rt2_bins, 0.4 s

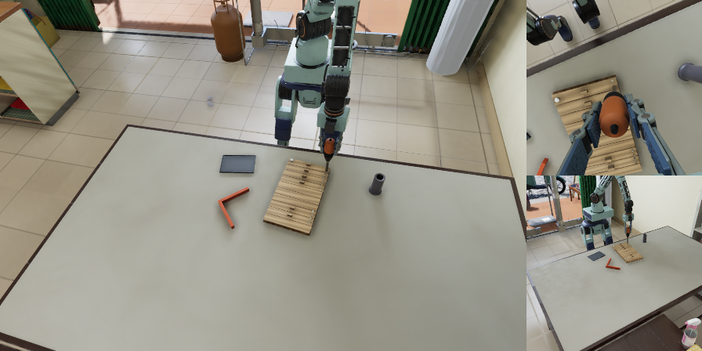R 416 126 161, 0 1 -100, 14 99 1, 37. Base. Camera 1201 130 1025, -57 -20 -80, -23 97 -8

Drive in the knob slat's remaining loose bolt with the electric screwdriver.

0 128 128 126 128 128 128 205 128 128 128
